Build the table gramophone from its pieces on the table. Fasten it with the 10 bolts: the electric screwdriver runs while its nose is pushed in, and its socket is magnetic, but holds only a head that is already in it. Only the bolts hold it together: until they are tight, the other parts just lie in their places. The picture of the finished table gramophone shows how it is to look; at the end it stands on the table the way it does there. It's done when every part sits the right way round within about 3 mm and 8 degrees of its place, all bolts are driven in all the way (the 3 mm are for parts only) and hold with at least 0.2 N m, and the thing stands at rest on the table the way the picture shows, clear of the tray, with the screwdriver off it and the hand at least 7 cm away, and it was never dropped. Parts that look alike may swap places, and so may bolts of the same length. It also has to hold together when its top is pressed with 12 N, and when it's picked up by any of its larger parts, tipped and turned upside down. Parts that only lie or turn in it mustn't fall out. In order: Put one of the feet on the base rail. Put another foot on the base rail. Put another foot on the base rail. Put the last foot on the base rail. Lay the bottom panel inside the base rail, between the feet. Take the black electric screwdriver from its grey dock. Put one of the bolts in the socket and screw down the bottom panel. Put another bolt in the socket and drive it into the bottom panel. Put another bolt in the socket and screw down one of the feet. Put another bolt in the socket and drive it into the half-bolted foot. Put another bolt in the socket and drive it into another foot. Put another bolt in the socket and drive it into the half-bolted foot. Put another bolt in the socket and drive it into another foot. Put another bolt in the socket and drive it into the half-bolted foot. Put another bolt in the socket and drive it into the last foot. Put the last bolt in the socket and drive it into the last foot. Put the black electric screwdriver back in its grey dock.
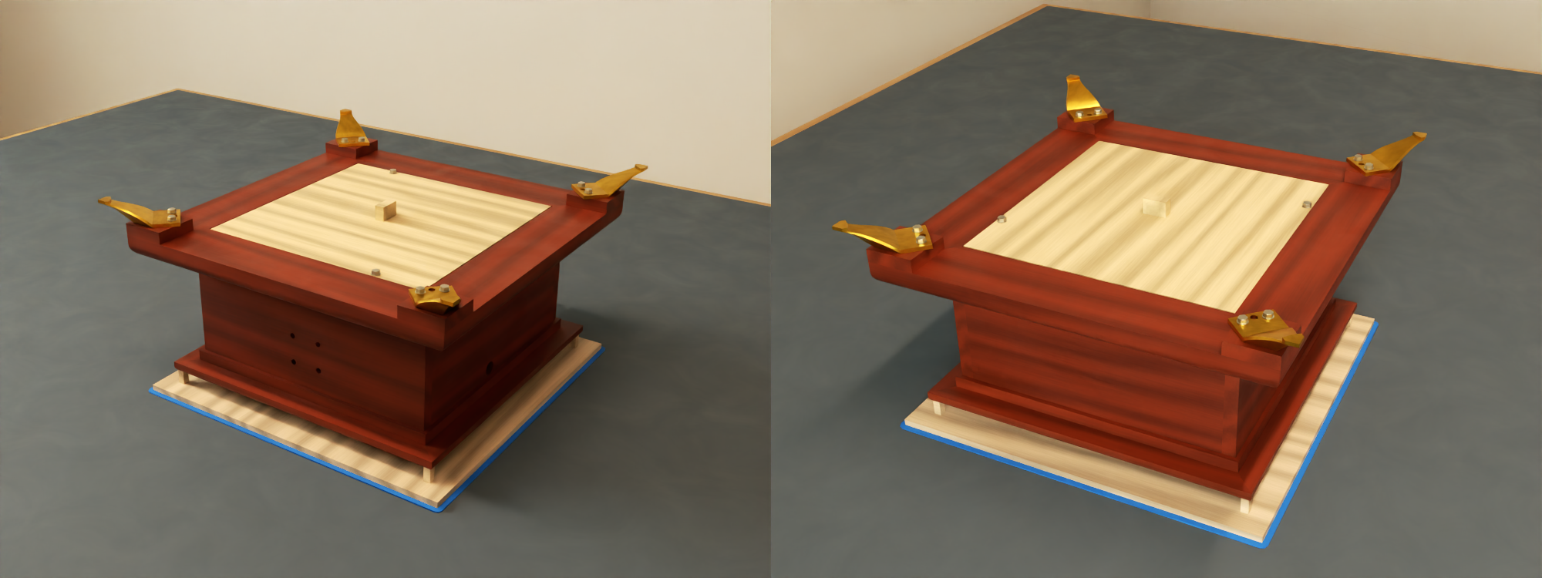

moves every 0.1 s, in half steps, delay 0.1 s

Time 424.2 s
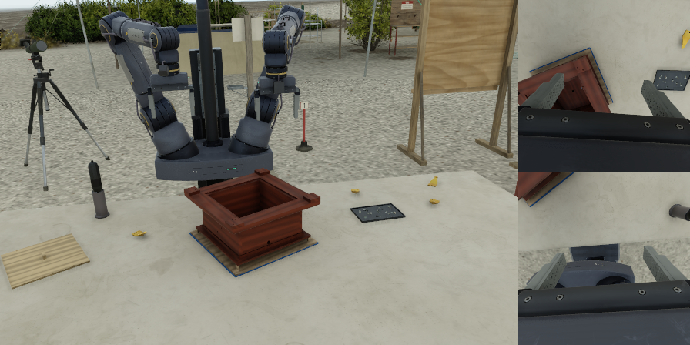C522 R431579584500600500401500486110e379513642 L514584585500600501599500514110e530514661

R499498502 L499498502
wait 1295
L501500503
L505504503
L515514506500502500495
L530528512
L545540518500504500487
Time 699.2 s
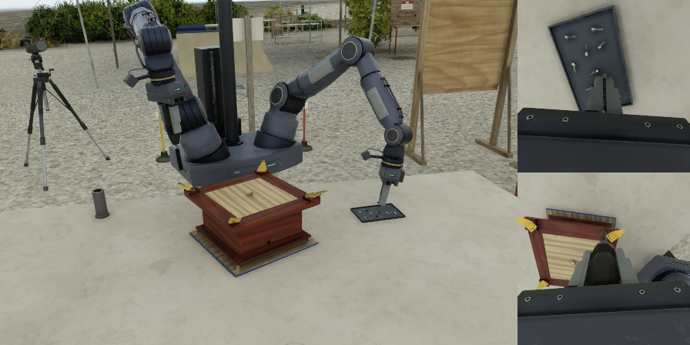C522 R446576529510599503429505570031e412506598 L598654568476597490506512599002e583539619

R590498519505500487500 L492484493497460542500
R590500519504500489500 L492484493500462544500
R589500521504500489500 L491484492503464543500
R589498521505500487500 L492484493504470537500
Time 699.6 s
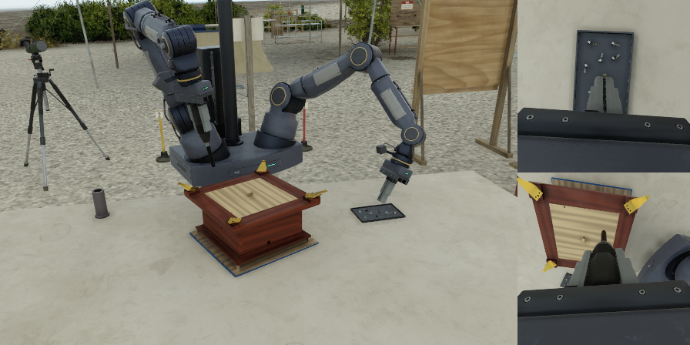C522 R466576532518598507429508570031e414507594 L596651566452585480475508596002e590546624

R588496523505500487500 L493488496505476532500
R590496523504500489500 L497492498503484523500
R587498522504500489500 L498496499502492513500
R585504521505500487500 L498496499502496505500
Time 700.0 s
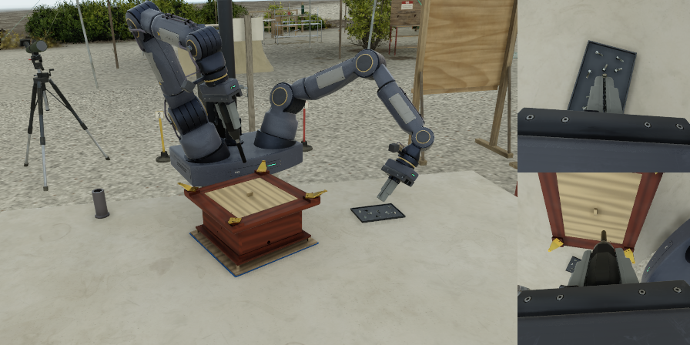C522 R485576537526596511430511570031e418507588 L595649565440577476462500593002e594550625

R588512523505500487500 L497498501
R587522522502500488500
R583530520502500488500
R579536519505500487500
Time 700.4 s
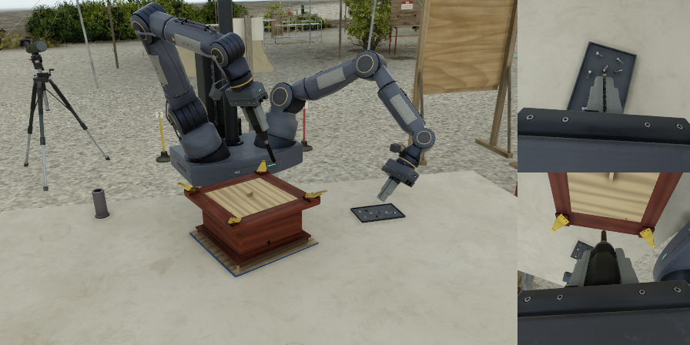C522 R504581541535593514431515571031e424509580 L595649565440576475461499592002e594551625

R580542520505500487500
R583544520504500489500e539522451
R583544520504500489500
R581544519505500487500
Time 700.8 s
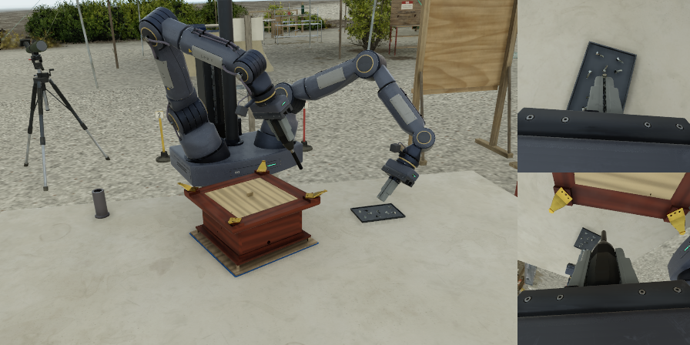C522 R522591545542589517433518571031e433513571 L595649565440576475461499592002e594551625

R581544519505500487500
R581544516504500489500
R581546516502500488500
R581544516502500488500
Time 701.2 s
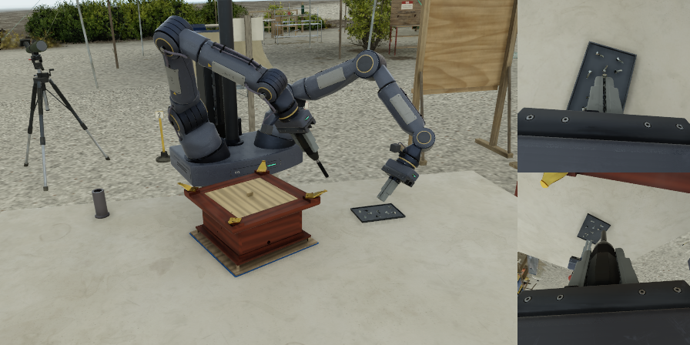C522 R540601549550584520434521572031e445520562 L595649565440576475461499592002e594551625

R581544516504500489500
R582546517505500487500
R579546515505500487500
R575544517502500488500
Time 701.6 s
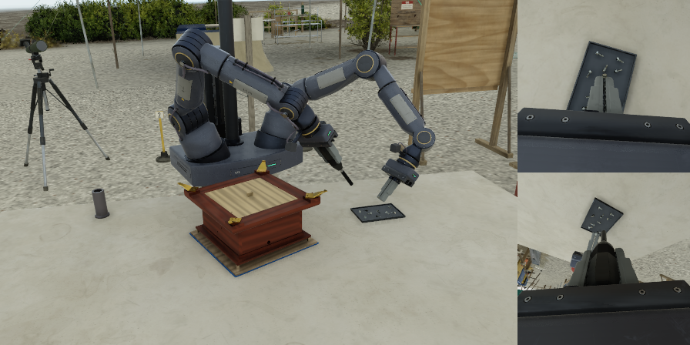C522 R558612552556579524436524573031e458529556 L595649565440576475461499592002e594551625

R571544517501500489500
R553536512502500492500
R536526509
R517512503499500497500
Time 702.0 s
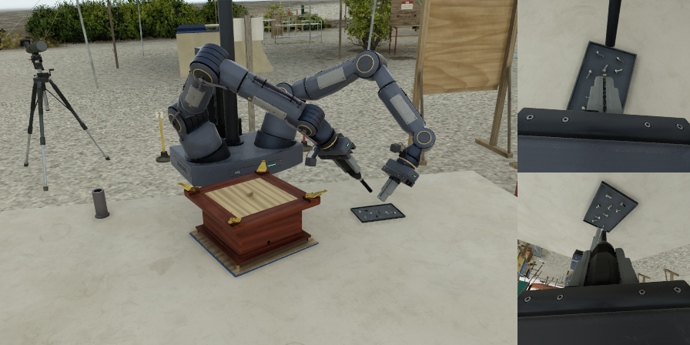C522 R571620555560576525437526573031e468537553 L595649565440576475461499592002e594551625

R505506503
hold
hold
hold
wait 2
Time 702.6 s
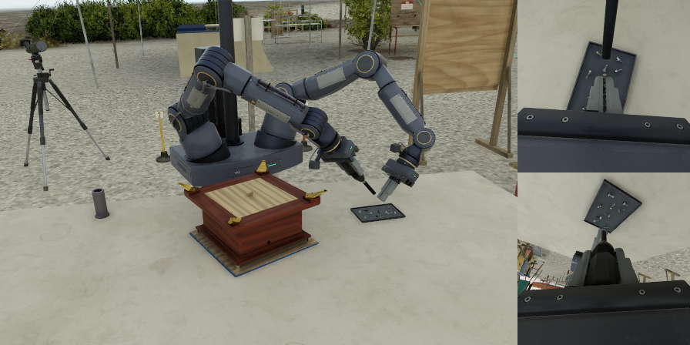C522 R572621555560576525437526573031e469538553 L595649565440576475461499592002e594551625

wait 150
R499498502
R502500504
R507506504
R510510506
R510510506e511518493
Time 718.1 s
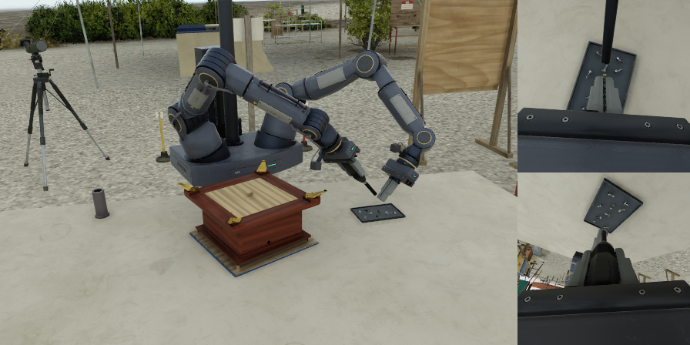C522 R574623556560576525437526573031e471539553 L595649565440576475461499592002e594551625

R508506507
R502504504 L497496501
R501500503
R499500502
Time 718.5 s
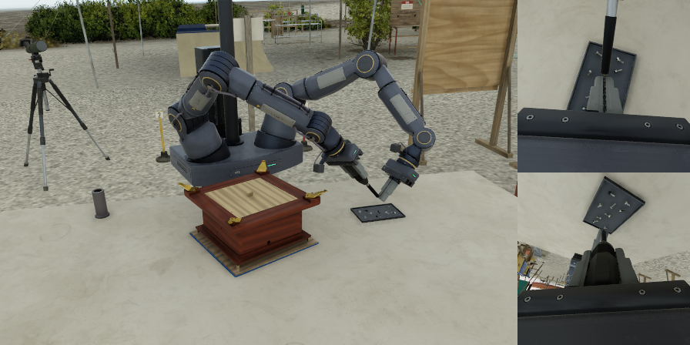C522 R575625557560576525437526573031e473541552 L595649565440576475461499592002e594550625

R499498502
R499498502
R499498502
R499500502
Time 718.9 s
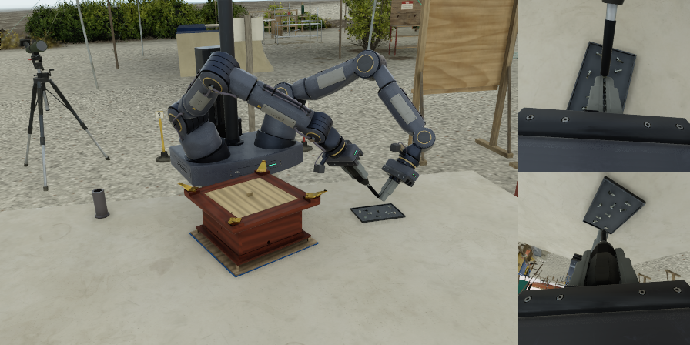C522 R576625557560576525437526573031e473541552 L595649565440576475461499592002e594550625

R499500502
hold
R499498502501502498500
R501498503508510502500
R501498503519524506500
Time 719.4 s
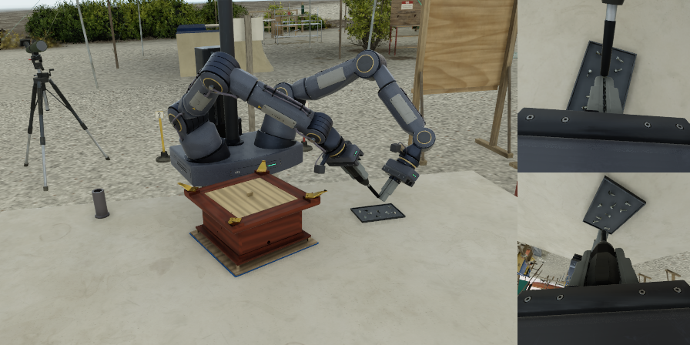C522 R576625557561575525438526574031e473542552 L596649565440576476461499592002e594550625

R499500502536546514500
R497500501551564520500
R496500502558572524500
R497500505560574525500
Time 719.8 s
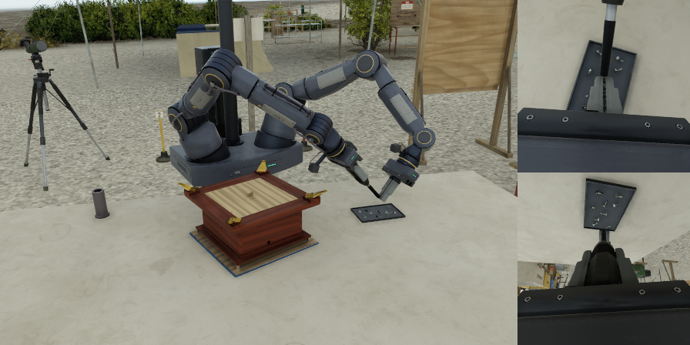C522 R576625557561575525468495594031e476539556 L596649565440576476461499592002e594550625

R499498506557574525500
R502496505553566523500
R501498503537546516500
R501498503518524508500
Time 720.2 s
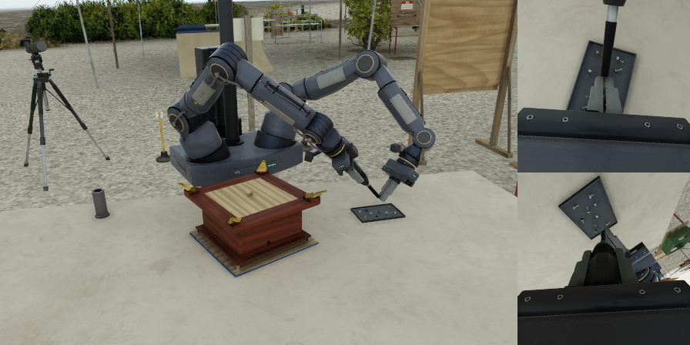C522 R576625558561575525519456588031e479536561 L596649565440576476461499592001e594550625

R499498502491490495500
R500500500467458486500
R500500500450436479500
R500500500443428475500e485524469
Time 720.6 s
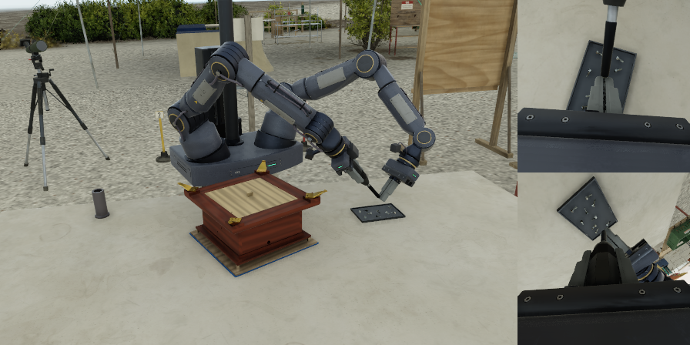C522 R576625558560576525505465594031e478537559 L596649565440576476461499592002e594550625

R499498502440424473500
R499498502441426474500
R499498502447434477500
R499498502460448482500
